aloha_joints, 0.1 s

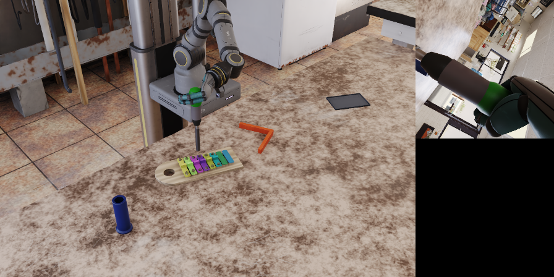R joints -11 27 -40 91 -85 51 39, 468 -360 291, -47 -86 -21, 85 -50 16, 0, tips 12 36 101, 17 40 103, 4 36 101. Torso joints 424. Base. Camera 1393 -1051 967, -62 53 -58, 66 75 -3
[-0.194, 0.467, -0.699, 1.587, -1.478, 0.890, 0.677, 0.00, 0.012, 0.036, 0.101, 0.017, 0.040, 0.103, 0.004, 0.036, 0.101, 0.424, 0.000, 0.000, 0.000]

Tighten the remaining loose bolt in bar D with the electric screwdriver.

[-0.179, 0.486, -0.713, 1.645, -1.522, 0.848, 0.794, 0.00, 0.019, 0.055, 0.093, 0.015, 0.018, 0.088, 0.004, 0.035, 0.099, 0.424, 0.000, 0.000, 0.000]
